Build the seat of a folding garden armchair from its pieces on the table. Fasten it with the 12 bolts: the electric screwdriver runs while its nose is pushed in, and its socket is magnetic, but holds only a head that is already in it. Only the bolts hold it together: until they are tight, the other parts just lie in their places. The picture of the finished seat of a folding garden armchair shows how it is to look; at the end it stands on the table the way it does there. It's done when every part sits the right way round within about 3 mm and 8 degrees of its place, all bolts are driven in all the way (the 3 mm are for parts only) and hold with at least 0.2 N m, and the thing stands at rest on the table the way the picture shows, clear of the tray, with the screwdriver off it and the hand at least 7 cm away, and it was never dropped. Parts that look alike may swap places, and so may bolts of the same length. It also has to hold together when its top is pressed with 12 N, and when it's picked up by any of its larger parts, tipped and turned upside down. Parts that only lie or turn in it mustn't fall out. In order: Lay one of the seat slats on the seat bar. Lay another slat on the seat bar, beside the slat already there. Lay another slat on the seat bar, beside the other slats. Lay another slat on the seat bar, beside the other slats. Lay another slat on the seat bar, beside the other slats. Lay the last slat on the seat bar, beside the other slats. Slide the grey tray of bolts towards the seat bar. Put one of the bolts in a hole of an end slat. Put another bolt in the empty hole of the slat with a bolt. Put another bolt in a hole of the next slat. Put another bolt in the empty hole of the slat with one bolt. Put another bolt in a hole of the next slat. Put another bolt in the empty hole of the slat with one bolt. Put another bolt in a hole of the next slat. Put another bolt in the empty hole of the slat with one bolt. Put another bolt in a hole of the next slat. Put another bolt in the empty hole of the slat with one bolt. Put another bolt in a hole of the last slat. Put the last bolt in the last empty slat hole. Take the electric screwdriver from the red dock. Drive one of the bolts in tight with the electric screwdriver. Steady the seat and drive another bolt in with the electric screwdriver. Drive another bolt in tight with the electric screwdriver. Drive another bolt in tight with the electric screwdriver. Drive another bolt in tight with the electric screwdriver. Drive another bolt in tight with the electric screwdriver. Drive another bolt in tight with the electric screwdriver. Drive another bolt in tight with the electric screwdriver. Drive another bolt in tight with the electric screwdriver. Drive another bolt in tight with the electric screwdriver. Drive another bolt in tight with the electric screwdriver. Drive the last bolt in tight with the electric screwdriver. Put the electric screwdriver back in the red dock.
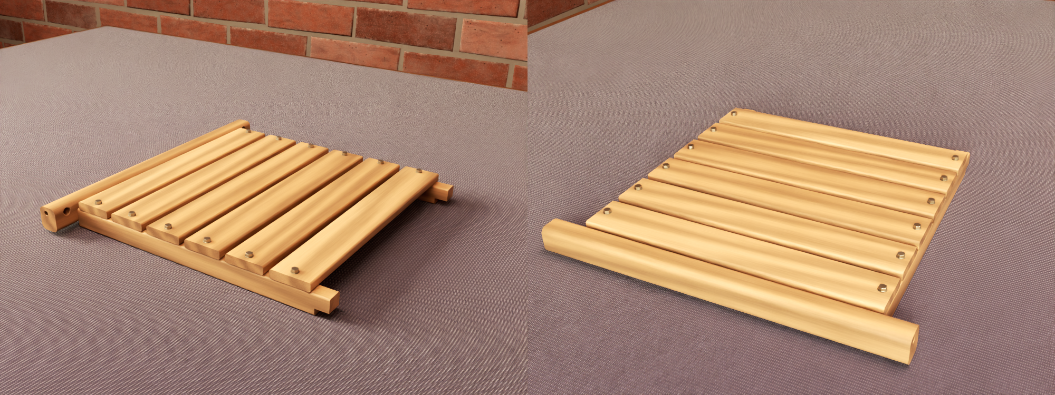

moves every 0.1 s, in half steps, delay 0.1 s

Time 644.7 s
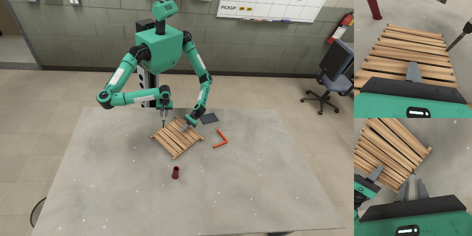C546 R495738485499600500400499495027e404698477 L530770477439556444432500573000e584734598

hold
hold
hold
hold
hold
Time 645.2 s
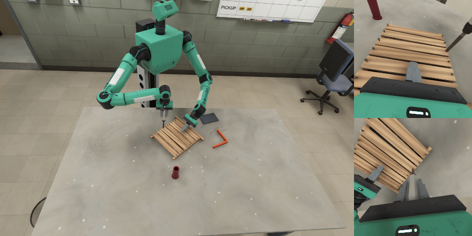C546 R495738485499600500400499495027e404698477 L530770477439556444432500573000e584734598

hold
hold
hold
hold
hold
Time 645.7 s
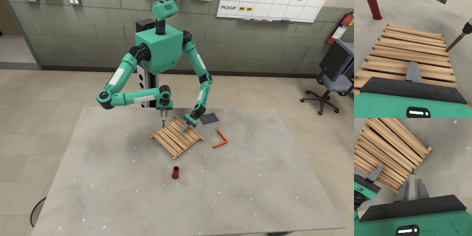C546 R495738485499600500400499495027e404698477 L530770477439556444432500573000e584734598

R500506500
hold
R500506500
R502506501
R502508501
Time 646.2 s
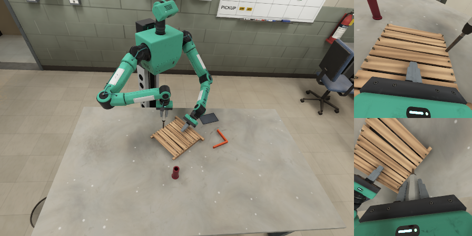C546 R495739485500600500400500495027e404698477 L530770477439556444432500573000e584734598

hold
hold
hold
R499508502
hold
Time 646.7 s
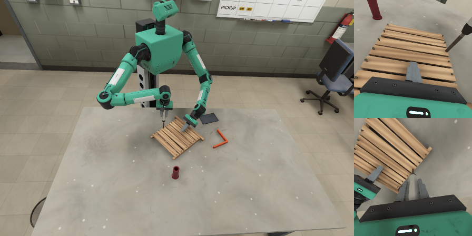C546 R495739485500600500400500495027e404699477 L530770477439556444432500573000e584734598

hold
hold
R502508501
hold
hold
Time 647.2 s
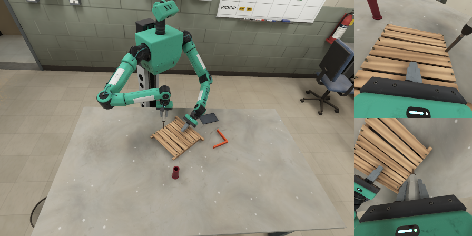C546 R495739485499600500400499495027e404699477 L530770477439556444432500573000e584734598

R500508500
hold
hold
hold
R502508501
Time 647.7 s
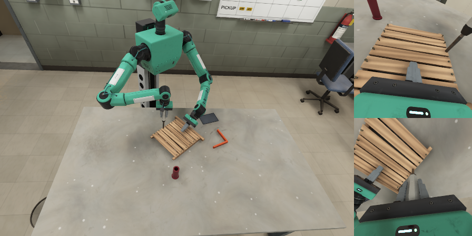C546 R495740485500600500400500495027e404699477 L530770477439556444432500573000e584734598

hold
hold
hold
R499508502
hold
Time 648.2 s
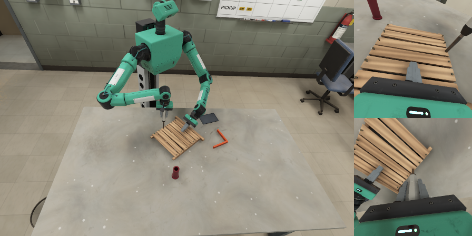C546 R495740485500600500400499494027e404699477 L530770477439556444432500573000e584734598

hold
R502510501
hold
R502508501
hold
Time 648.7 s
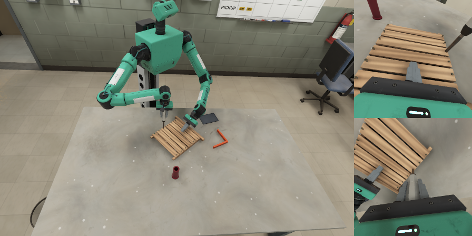C546 R495740485499600500400499495027e404699477 L530770477439556444432500573000e584734598

hold
hold
hold
hold
hold
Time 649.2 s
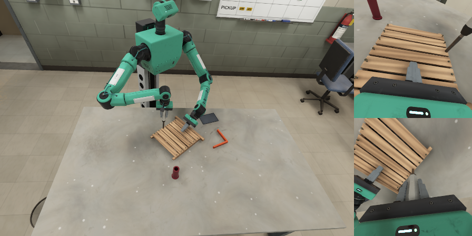C546 R495740485499600500400499495027e404699477 L530770477439556444432500573000e584734598

hold
hold
R500510500
hold
hold
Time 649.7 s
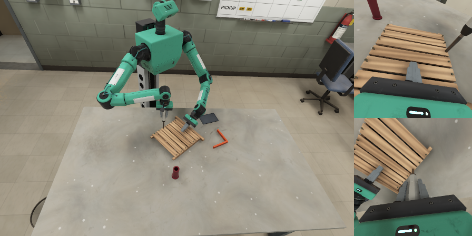C546 R495740485500600500400500495027e404699477 L530770477439556444432500573000e584734598

R501508503
hold
hold
hold
hold
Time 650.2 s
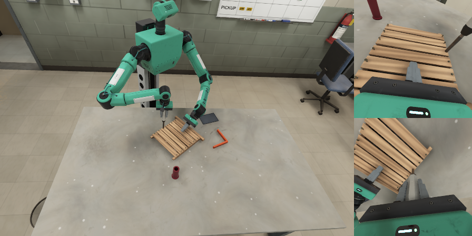C546 R495740485500600499400499495027e404699477 L530770477439556444432500573000e584734598

hold
hold
hold
hold
hold
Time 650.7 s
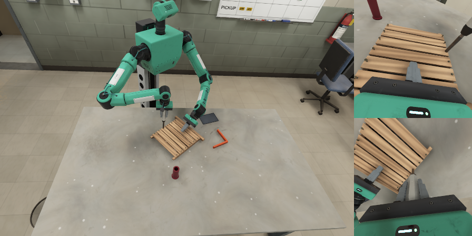C546 R495740485500600499400499495027e404699477 L530770477439556444432500573000e584734598

hold
hold
hold
hold
hold
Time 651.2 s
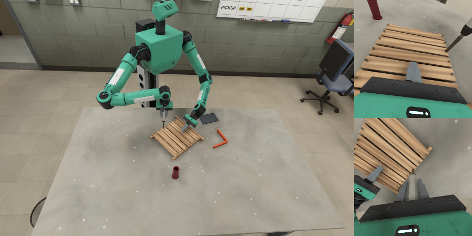C546 R495740485500600499400499495027e404699477 L530770477439556444432500573000e584734598

hold
hold
hold
hold
hold
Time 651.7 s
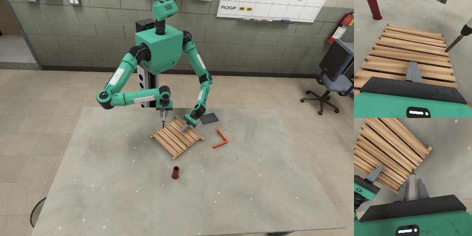C546 R495740485500600499400499495027e404699477 L530770477439556444432500573000e584734598

hold
hold
hold
hold
hold
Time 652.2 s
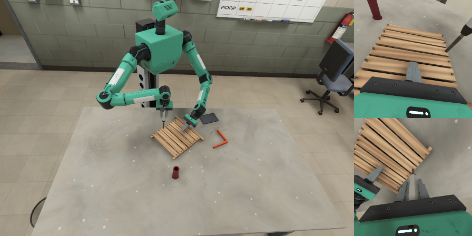C546 R495740485500600499400499495027e404699477 L530770477439556444432500573000e584734598

hold
hold
hold
hold
hold
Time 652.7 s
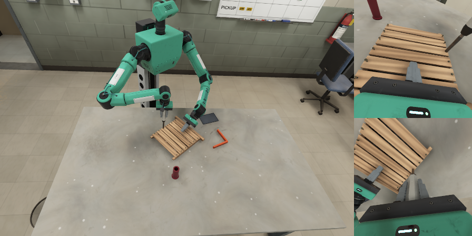C546 R495740485500600499400499495027e404699477 L530770477439556444432500573000e584734598

hold
hold
hold
hold
hold
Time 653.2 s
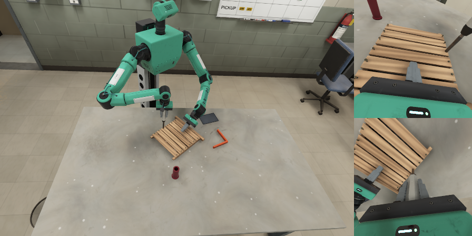C546 R495740485500600499400499495027e404699477 L530770477439556444432500573000e584734598

hold
hold
hold
hold
hold
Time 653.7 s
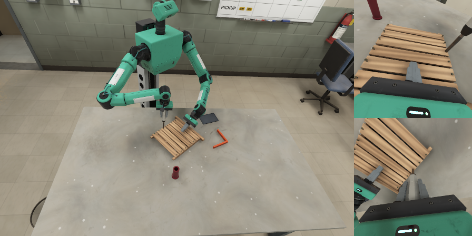C546 R495740485500600499400499495027e404699477 L530770477439556444432500573000e584734598

hold
hold
hold
hold
hold
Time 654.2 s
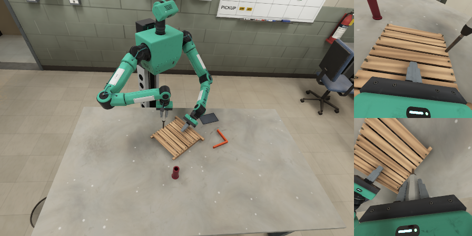C546 R495740485500600499400499495027e404699477 L530770477439556444432500573000e584734598

R500506500
R502502501
R502496501
R502490501
R500482500
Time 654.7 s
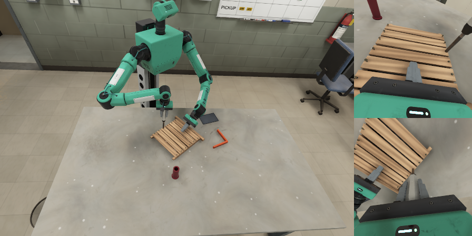C546 R495739485499600500400499495027e404698477 L530770477439556444432500573000e584734598

R497472496
R492470489498502499500
R483476476
R480484469
R481492472
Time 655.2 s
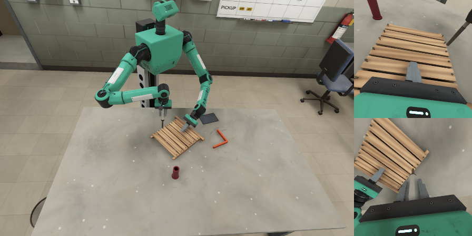C546 R492733480500600499400500496027e401695477 L530770477439556444432500573000e584734598

R487496482
R495498493
hold
hold
hold
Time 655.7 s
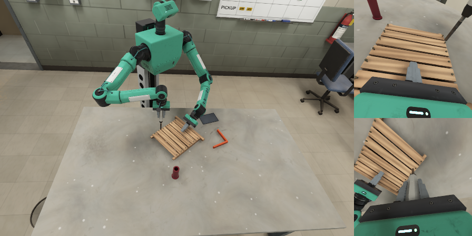C546 R490733477500600499400500496027e399694478 L530770477439556444432500573000e584734598

hold
hold
hold
hold
hold
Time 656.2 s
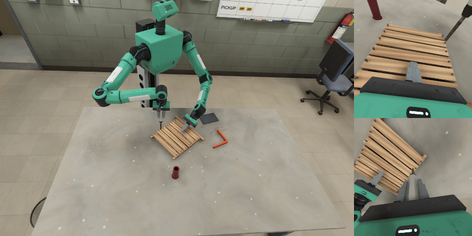C546 R490733478500600499400500496027e399694478 L530770477439556444432500573000e584734598

hold
hold
hold
hold
hold
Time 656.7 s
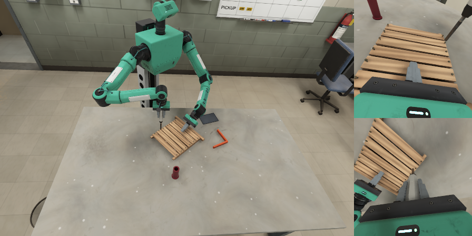C546 R490733478500600499400500496027e399694478 L530770477439556444432500573000e584734598

hold
R499498502
R496500503
R491502504
R487506504
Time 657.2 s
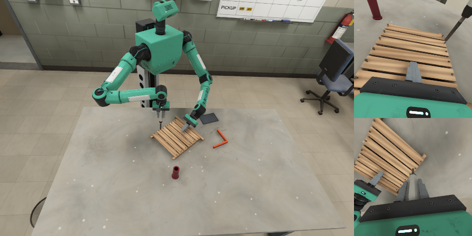C546 R489734478500600499400500496027e398693478 L530770477439556444432500573000e584734598

R487508504499500502500
R492506503
R496502503
R501500503 L502514505
hold
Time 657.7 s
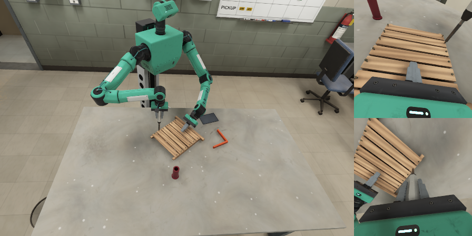C546 R487736478499600499400499496027e396693479 L530770477439556444432500573000e584734598

L502516505
hold
hold
R500500500
R500502500
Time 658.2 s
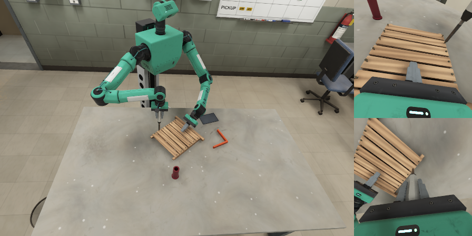C546 R487736478499600499400499496027e396693479 L530770477439556444432500573000e584734599

R499504502
R501504503
R501502503
R502504501
hold
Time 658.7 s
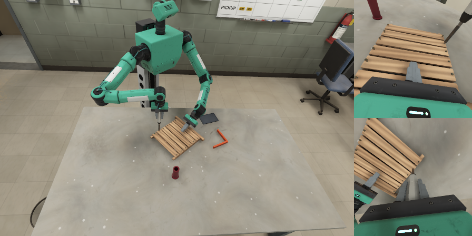C546 R487737478499600499400499496027e396693479 L530770477439556444432500573000e584734598

hold
R500504500
hold
R500504500
R500504500500500500500
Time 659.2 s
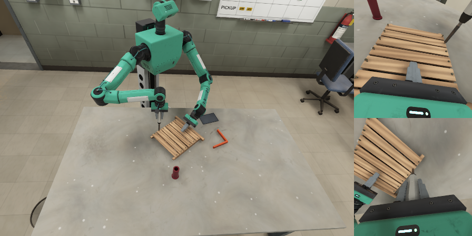C546 R487737478499600500400499496027e396693479 L530770477439556444432500573000e584734598

hold
hold
R500504500
hold
R499504502
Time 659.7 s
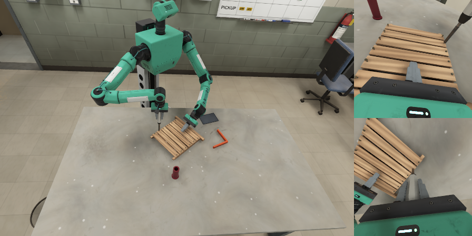C546 R487738478499600499400499496027e396693479 L530770477439556444432500573000e584734598

hold
R501504503
R501504503
hold
R499504502
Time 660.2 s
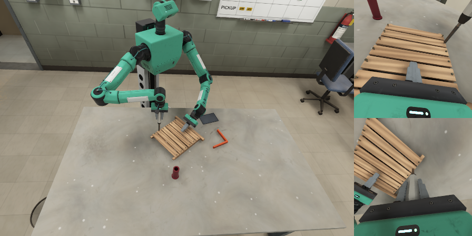C546 R487738478499600499400499496027e396693479 L530770477439556444432500573000e584734598

hold
R499506502
hold
R501504503
hold
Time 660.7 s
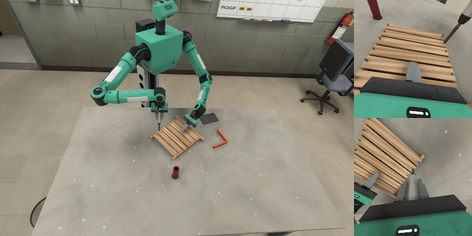C546 R487738478499600499400499496027e396693479 L530770477439556444432500573000e584734598

hold
hold
R499506502
hold
R499504502
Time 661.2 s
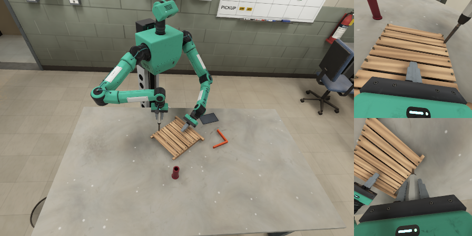C546 R487738478499600499400499495027e396693480 L530770477439556444432500573000e584734598

hold
hold
hold
hold
R501506503
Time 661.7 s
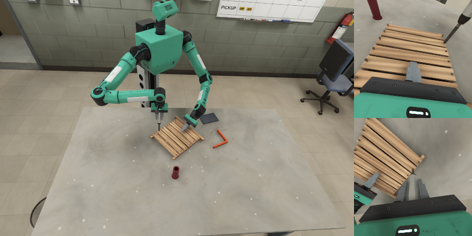C546 R487738478499600499400499495027e395693480 L530770477439556444432500573000e584734598

hold
hold
hold
hold
hold
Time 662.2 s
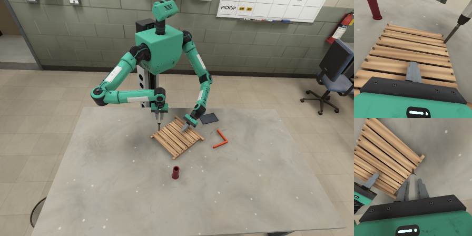C546 R487738478499600499400499496027e396694479 L530770477439556444432500573000e584734598

Re504524506
hold
hold
hold
hold
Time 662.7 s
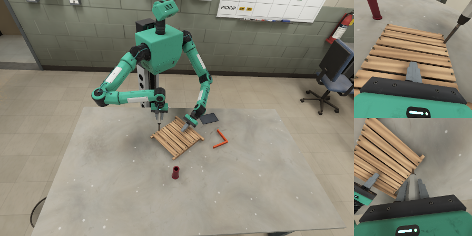C546 R487738478499600499400499496027e396696480 L530770477439556444432500573000e584734598

R499504502
hold
hold
R501506503
hold
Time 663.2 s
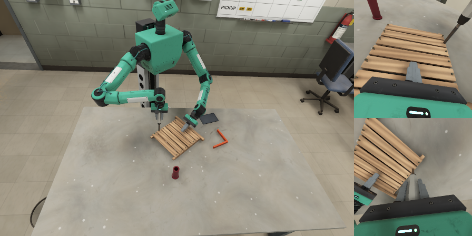C546 R487739478499600499400499496027e396696480 L530770477439556444432500573000e584734598

hold
hold
hold
hold
hold
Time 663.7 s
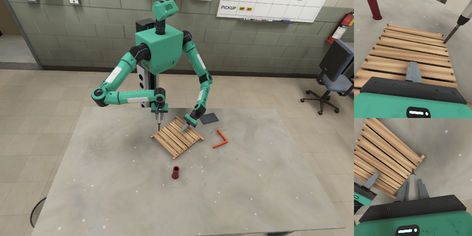C546 R487739478499600499400499496027e396696480 L530770477439556444432500573000e584734598

hold
hold
hold
R499506502
hold
